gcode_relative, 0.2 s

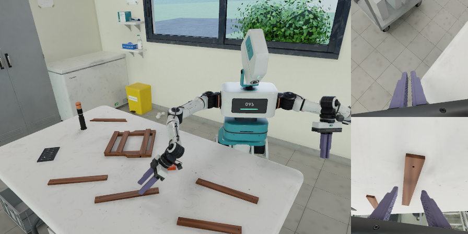R 650 -552 46, 21 -67 -71, 95 30 0, 58. L 457 329 142, 34 -1 -94, 32 -94 12, 9. Base. Camera 1559 -218 875, -89 -14 -44, -14 99 -4

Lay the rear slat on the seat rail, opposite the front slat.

T1 G91 G1 X4.3 Y-16.1 Z-15.2 A0.1 B0.1 C0.3 S58.1
T2 G91 G1 X0.0 Y0.0 Z0.0 A0.0 B0.0 C0.0 S9.4
